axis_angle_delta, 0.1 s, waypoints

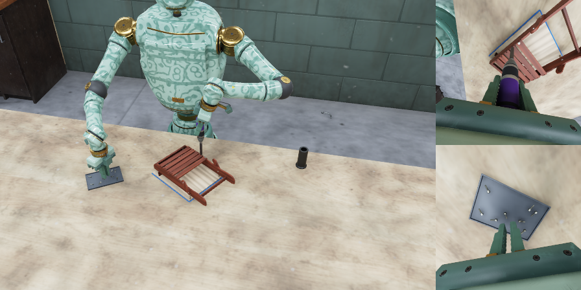R 590 -191 39, 0 -1 -100, -95 32 0, 9. L 418 169 206, 4 -34 -94, 100 8 1, 32. Base. Camera 1659 533 1214, -74 -17 -65, -22 98 0

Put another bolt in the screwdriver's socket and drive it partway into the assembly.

right position: 0.0 0.0 0.0; rotation: 0.41 -0.04 -0.91 0.8; gripper: 1.0
left position: 0.0 0.0 0.1; rotation: -0.93 0.27 -0.25 0.5; gripper: 0.0
base: 0.0 0.0 0.0
